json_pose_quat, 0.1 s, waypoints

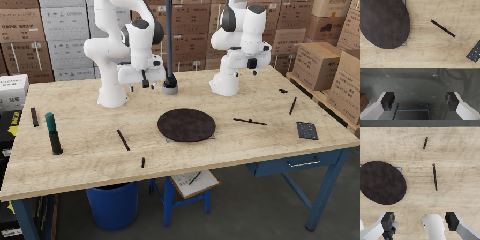R 493 -248 309, 0 0 -100, 0 -100 0, 80. L 554 209 369, 0 0 -100, 0 100 0, 80. Camera 1710 -426 961, -80 23 -56, 26 97 4
{"right": {"position": [0.493, -0.248, 0.309], "rotation": [0.000, -1.000, 0.001, 0.000], "gripper": 0.080}, "left": {"position": [0.554, 0.209, 0.369], "rotation": [0.001, -0.001, 1.000, -0.001], "gripper": 0.080}}

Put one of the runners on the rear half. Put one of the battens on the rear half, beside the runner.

{"right": {"position": [0.492, -0.250, 0.308], "gripper": 0.040}, "left": {"position": [0.553, 0.210, 0.368], "rotation": [0.001, 0.008, 1.000, -0.001], "gripper": 0.040}}
